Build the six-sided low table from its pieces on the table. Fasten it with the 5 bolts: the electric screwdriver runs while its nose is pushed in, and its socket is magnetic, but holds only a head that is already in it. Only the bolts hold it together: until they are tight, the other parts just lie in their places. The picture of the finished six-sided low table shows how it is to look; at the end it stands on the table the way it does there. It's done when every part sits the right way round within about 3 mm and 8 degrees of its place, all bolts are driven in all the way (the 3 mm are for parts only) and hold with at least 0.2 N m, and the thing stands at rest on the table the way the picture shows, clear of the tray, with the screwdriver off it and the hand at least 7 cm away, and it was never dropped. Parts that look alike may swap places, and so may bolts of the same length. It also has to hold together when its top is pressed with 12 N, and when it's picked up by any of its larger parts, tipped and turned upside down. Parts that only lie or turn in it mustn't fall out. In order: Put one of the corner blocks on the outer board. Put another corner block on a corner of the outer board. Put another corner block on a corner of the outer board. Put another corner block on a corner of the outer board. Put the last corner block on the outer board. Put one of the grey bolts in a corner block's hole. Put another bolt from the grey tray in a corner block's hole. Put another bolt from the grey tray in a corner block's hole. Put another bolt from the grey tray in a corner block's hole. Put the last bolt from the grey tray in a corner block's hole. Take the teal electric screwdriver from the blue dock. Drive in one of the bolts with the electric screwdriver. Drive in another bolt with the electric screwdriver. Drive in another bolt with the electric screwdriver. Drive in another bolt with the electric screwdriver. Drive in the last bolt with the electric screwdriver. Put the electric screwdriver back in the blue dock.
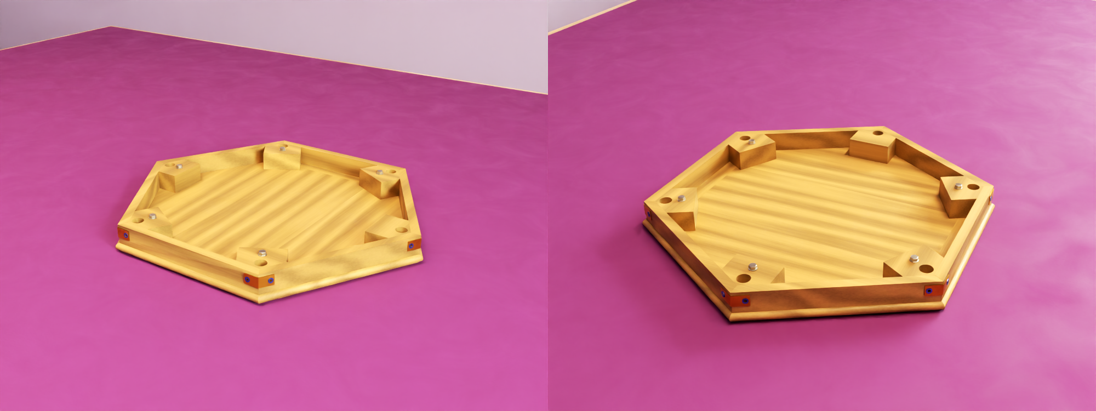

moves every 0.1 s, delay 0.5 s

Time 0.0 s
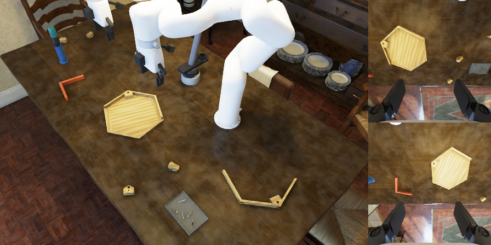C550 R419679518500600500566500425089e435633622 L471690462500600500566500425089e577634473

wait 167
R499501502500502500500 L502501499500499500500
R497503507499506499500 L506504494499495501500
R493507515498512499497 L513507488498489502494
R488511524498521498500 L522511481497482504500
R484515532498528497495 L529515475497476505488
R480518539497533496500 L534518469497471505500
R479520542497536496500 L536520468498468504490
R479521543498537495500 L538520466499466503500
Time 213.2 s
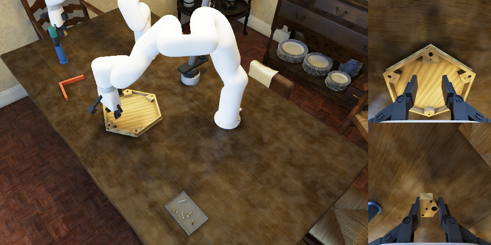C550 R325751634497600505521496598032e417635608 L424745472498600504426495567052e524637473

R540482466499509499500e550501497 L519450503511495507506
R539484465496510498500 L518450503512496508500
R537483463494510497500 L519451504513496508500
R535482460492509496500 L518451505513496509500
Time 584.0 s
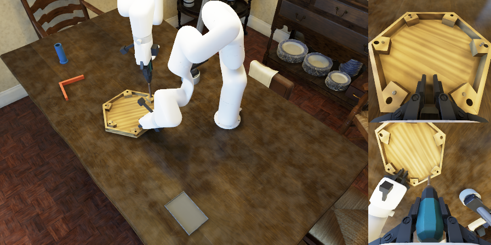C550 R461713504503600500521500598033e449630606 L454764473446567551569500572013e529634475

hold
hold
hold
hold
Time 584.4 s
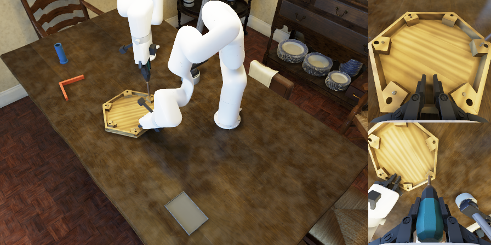C550 R459718510503600500521499598033e450631613 L454764473446567551569500572013e529634475

hold
hold
hold
hold
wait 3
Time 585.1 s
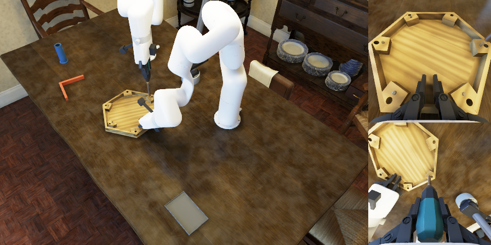C550 R459718510503600500521499598033e450631613 L454764473446567551569500572013e529634475

hold
hold
hold
hold
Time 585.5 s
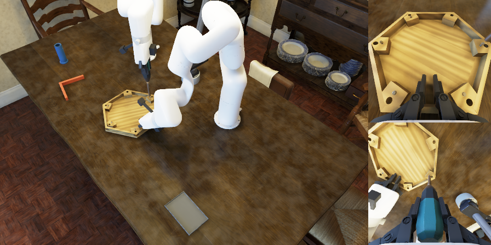C550 R459718510503600500521499598033e450631613 L454764473446567551569500572013e529634475

hold
hold
hold
hold
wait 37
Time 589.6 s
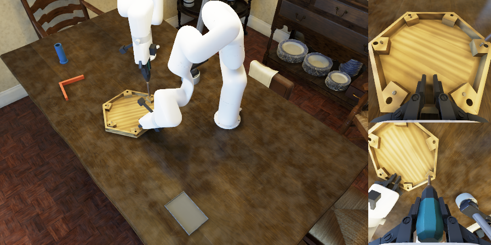C550 R459718510503600500521499598033e450631613 L454764473446567551569500572013e529634475

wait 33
R500500500
R500502500
R500504499
R500504499
R500502500
R500502500
R500502500
R500503501
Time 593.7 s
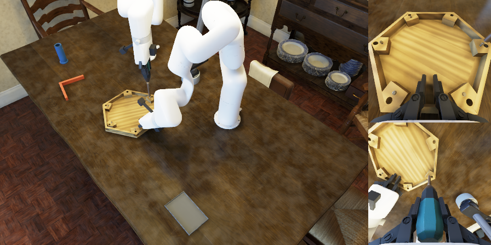C550 R459719510503600500521499598033e450631613 L454764473446567551569500572013e529634475

R500504501
R500505501
R499506502
R499505502
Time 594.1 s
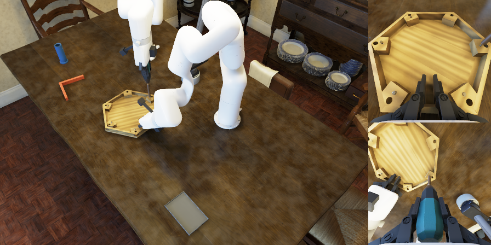C550 R459720509503600500521499598033e450630612 L454764473446567551569500572013e529634475

hold
R501504501500500499500
hold
R500504502
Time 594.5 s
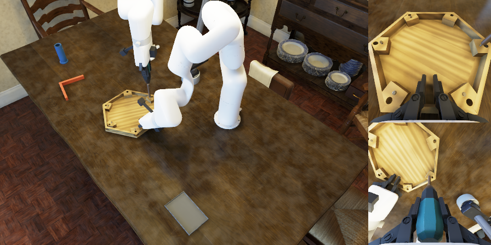C550 R459721509503600500521499598033e450630612 L454764473446567551569500572013e529634475

Re504500500
hold
R500504501
hold
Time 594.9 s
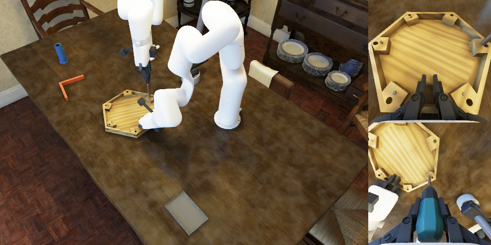C550 R459721510503600500521499598033e450630612 L454764473446567551569500572013e529634475

hold
R500504501
hold
R501505501
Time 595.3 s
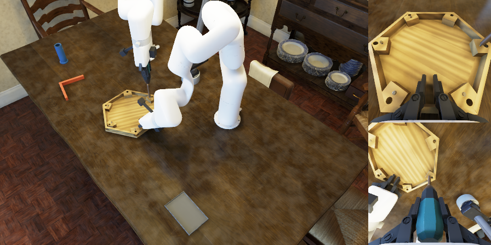C550 R459721510503600500521499598033e451631612 L454764473446567551569500572013e529634475

hold
hold
R500504501
hold
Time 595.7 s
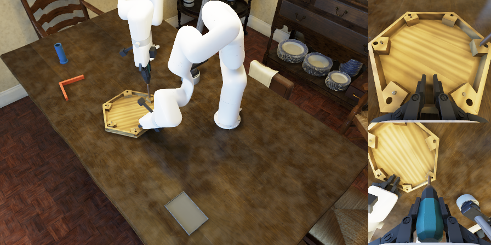C550 R459721510503600500521499598033e451631612 L454764473446567551569500572013e529634475

hold
hold
hold
R500505501
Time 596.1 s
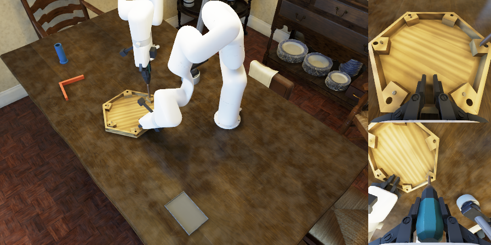C550 R459722510503600500521499598033e451631612 L454764473446567551569500572013e529634475

hold
R500504501
hold
R500504501
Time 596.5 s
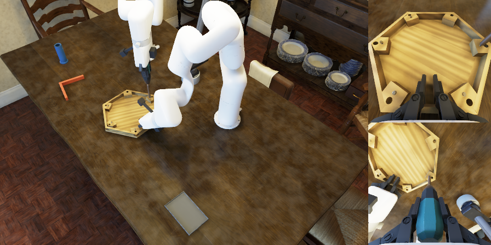C550 R459722510503600500521499598033e451631612 L454764473446567551569500572013e529634475

hold
hold
hold
hold
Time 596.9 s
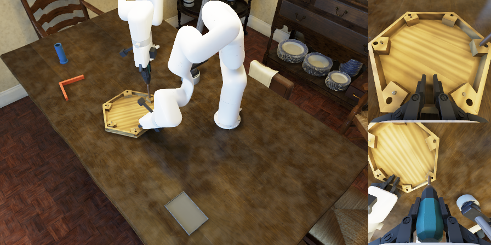C550 R459722509503600500521499598033e451631612 L454764473446567551569500572013e529634475

R500505501
hold
hold
hold
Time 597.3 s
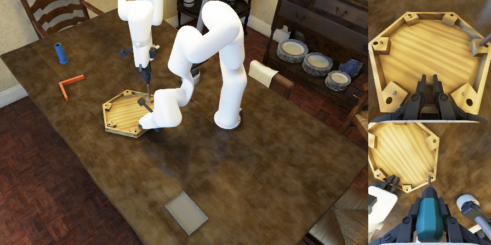C550 R459722509503600500521499598033e451631612 L454764473446567551569500572013e529634475

hold
hold
hold
hold
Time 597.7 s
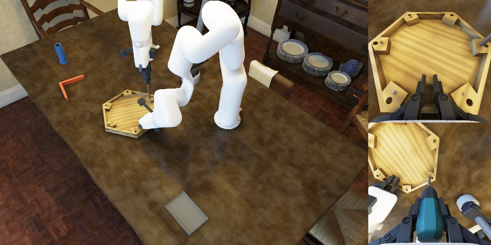C550 R459722509503600500521499598033e451630611 L454764473446567551569500572013e529634475

hold
hold
Re512501501
hold
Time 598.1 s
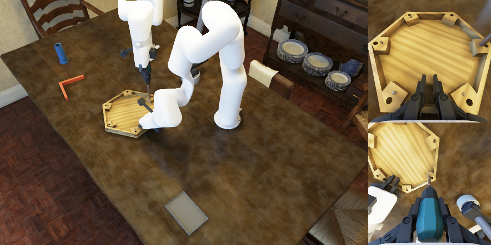C550 R459722509503600500521499598033e451630611 L454764473446567551569500572013e529634475

R501504501
hold
hold
R500504501
